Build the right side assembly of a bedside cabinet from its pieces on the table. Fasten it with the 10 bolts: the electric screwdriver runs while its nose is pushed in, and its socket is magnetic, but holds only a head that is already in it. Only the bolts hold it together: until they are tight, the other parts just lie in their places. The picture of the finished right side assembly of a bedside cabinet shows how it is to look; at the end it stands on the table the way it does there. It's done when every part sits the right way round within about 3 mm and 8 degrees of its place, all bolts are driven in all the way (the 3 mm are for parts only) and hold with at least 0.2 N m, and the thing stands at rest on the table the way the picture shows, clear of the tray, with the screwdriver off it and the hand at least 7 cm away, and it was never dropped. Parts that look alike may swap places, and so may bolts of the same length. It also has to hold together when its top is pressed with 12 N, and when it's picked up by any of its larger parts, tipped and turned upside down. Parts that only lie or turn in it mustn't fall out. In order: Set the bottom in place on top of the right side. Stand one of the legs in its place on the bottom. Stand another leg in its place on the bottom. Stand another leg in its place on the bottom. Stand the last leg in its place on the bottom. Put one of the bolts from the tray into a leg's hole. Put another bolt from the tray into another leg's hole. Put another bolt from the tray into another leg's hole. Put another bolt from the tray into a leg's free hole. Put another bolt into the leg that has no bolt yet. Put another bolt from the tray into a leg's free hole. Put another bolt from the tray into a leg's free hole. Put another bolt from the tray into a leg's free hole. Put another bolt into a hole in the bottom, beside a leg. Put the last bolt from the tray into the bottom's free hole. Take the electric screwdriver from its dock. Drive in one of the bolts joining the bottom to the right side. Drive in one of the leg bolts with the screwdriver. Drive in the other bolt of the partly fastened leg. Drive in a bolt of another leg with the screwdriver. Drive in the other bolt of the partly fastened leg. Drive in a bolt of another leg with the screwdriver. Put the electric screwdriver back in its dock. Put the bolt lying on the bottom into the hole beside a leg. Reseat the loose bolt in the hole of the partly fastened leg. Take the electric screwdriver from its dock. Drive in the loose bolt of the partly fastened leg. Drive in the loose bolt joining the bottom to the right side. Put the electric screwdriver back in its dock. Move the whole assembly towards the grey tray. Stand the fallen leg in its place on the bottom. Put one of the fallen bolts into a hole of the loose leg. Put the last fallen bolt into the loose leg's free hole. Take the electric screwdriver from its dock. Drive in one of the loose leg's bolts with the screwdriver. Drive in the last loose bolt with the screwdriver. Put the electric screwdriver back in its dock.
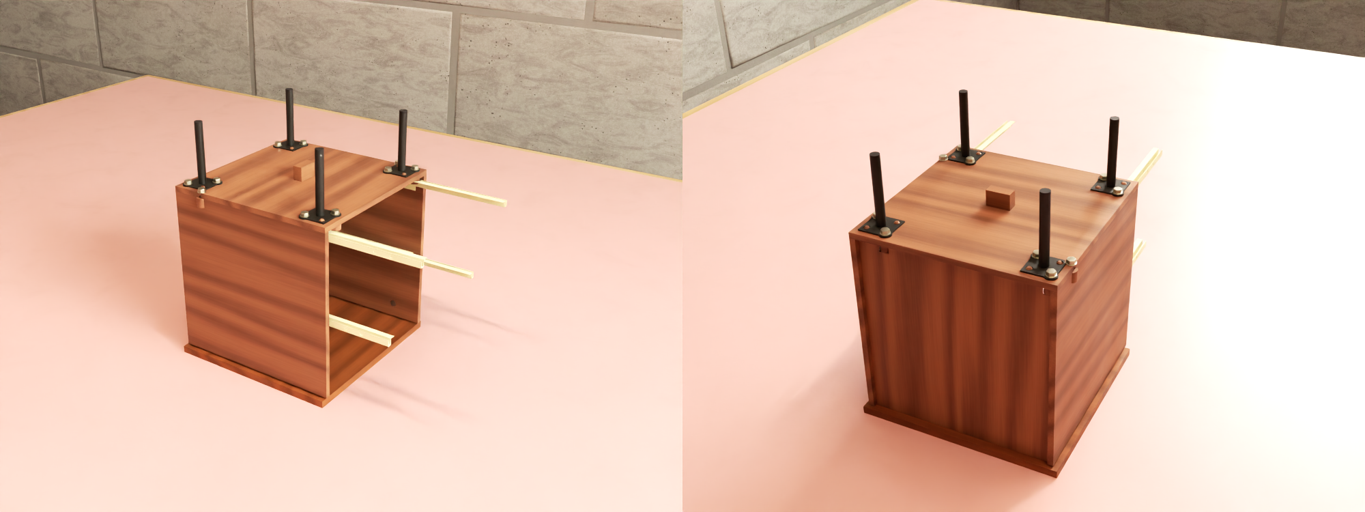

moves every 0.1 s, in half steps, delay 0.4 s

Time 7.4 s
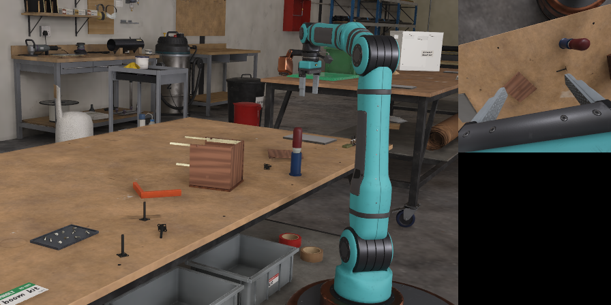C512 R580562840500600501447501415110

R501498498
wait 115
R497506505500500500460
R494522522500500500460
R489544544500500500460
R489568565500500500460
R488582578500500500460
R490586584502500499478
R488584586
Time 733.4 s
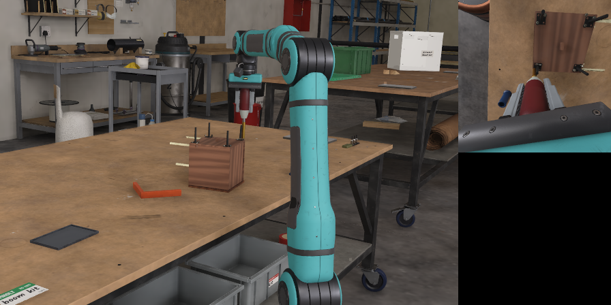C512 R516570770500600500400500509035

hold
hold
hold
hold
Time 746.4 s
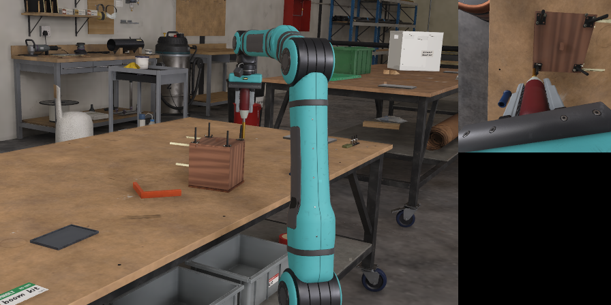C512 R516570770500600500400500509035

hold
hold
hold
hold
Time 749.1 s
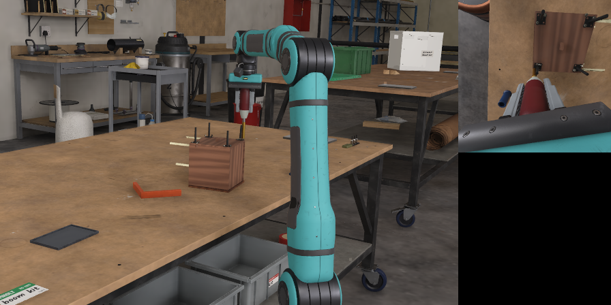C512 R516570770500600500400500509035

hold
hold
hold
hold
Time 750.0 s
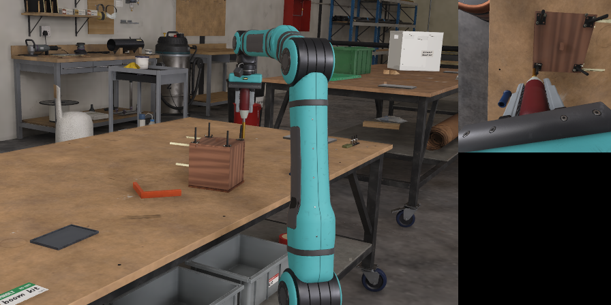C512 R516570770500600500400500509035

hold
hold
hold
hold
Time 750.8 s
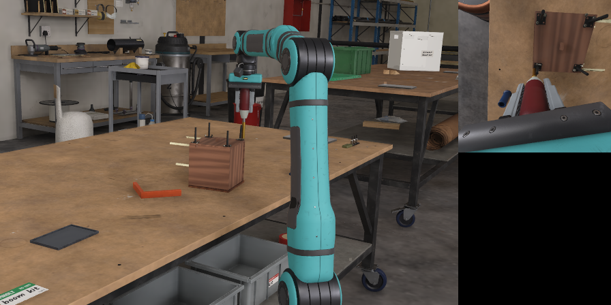C512 R516570770500600500400500509035

hold
hold
hold
hold
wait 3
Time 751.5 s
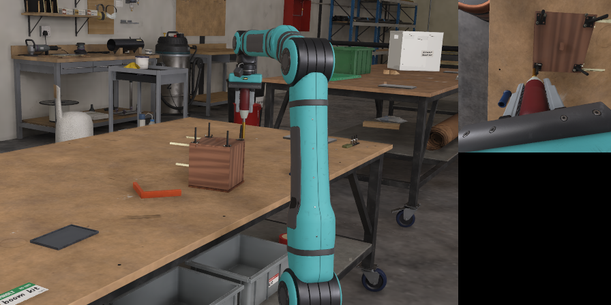C512 R516570770500600500400500509035

hold
hold
hold
hold
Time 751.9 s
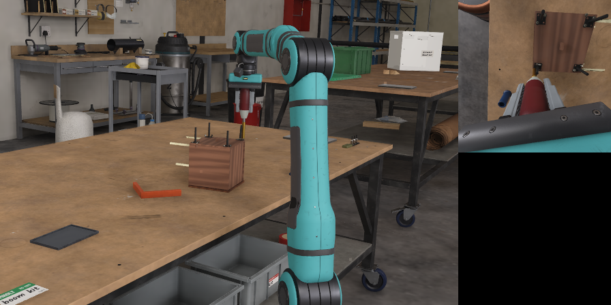C512 R516570770500600500400500509035

hold
hold
hold
hold
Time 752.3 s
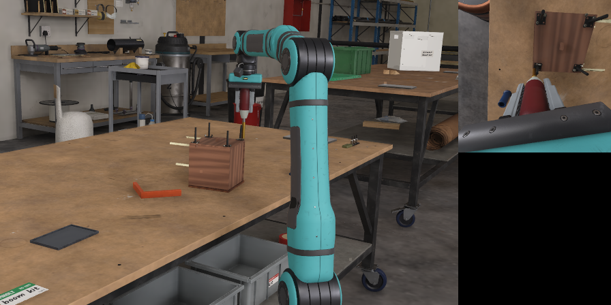C512 R516570770500600500400500509035

hold
hold
hold
hold
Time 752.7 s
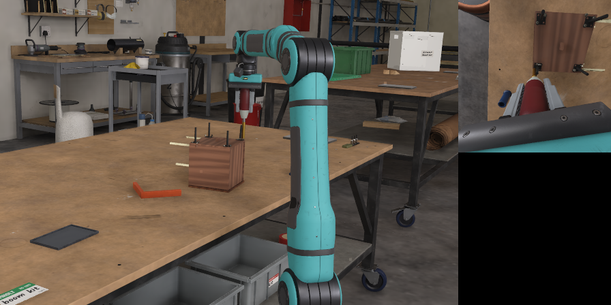C512 R516570770500600500400500509035

hold
hold
hold
hold
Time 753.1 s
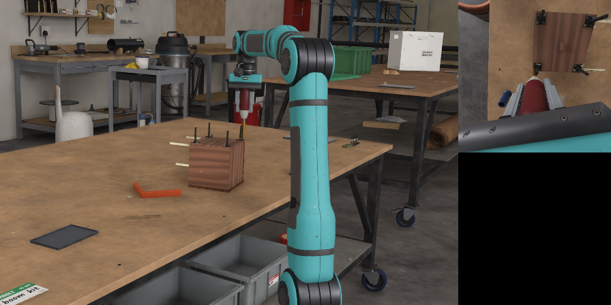C512 R516570770500600500400500509035

hold
hold
hold
hold
hold
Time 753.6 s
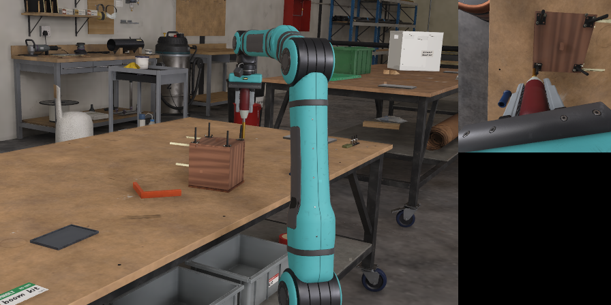C512 R516570770500600500400500509035

hold
hold
hold
hold
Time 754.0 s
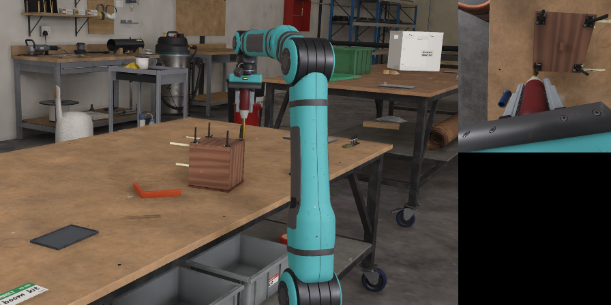C512 R516570770500600500400500509035

hold
hold
hold
hold
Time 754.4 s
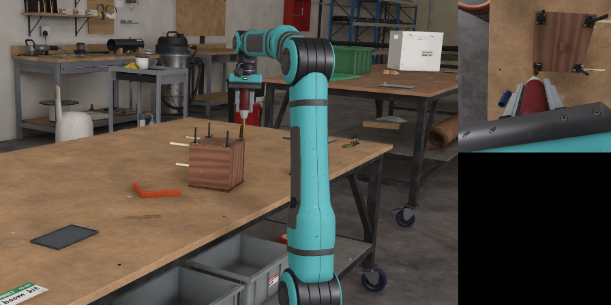C512 R516570770500600500400500509035

hold
hold
hold
hold
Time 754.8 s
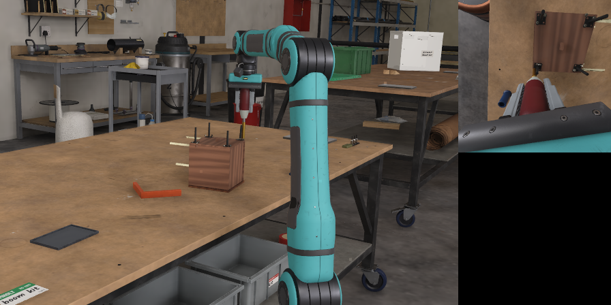C512 R516570770500600500400500509035

hold
hold
hold
hold
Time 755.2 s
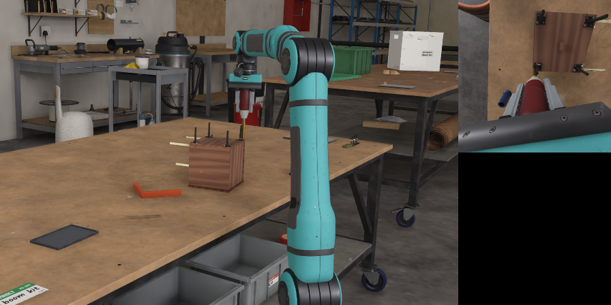C512 R516570770500600500400500509035

hold
hold
hold
hold
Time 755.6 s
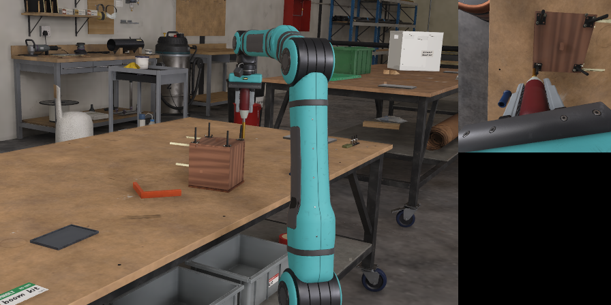C512 R516570770500600500400500509035

hold
hold
hold
hold
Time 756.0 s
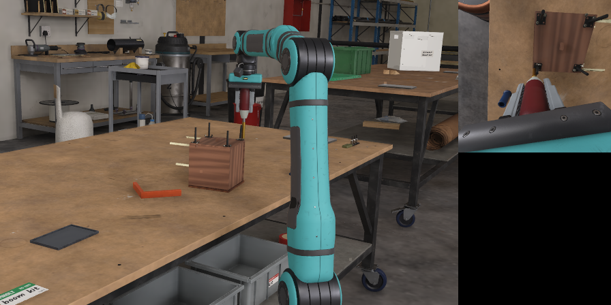C512 R516570770500600500400500509035

hold
hold
hold
hold
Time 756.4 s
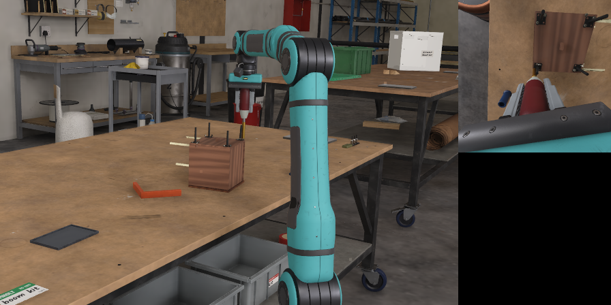C512 R516570770500600500400500509035

hold
hold
hold
hold
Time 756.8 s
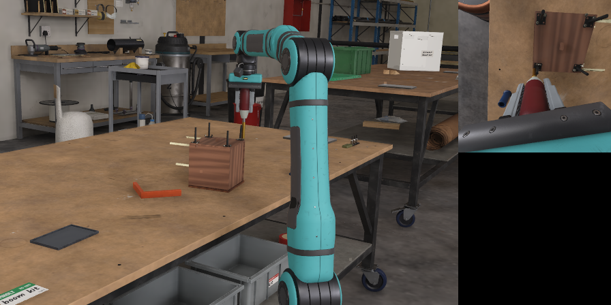C512 R516570770500600500400500509035

hold
hold
hold
hold
hold
